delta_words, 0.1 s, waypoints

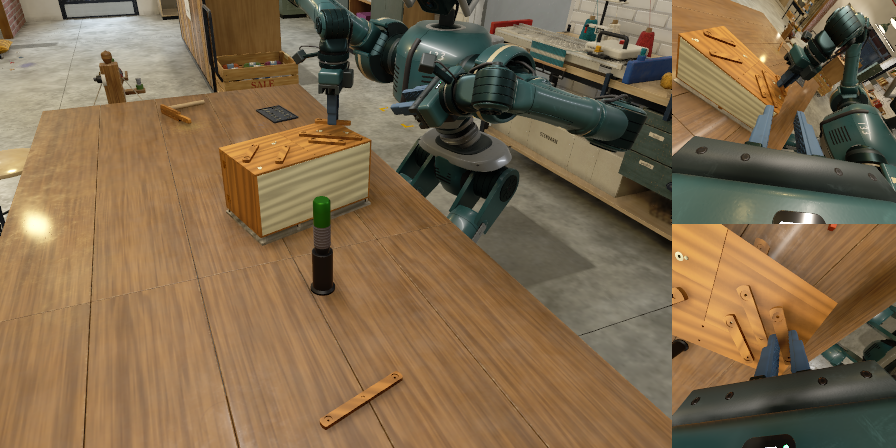R -6 409 1124, 0 100 0, 18 0 98, 15. L 130 304 924, -56 34 75, 59 -47 65, 30. Base. Camera 1373, 0 53 85, 100 0 0

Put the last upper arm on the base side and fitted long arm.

R right 1 down 11 near 1 tipaway 0 close 15 L down 1 tipaway 0 B500500500
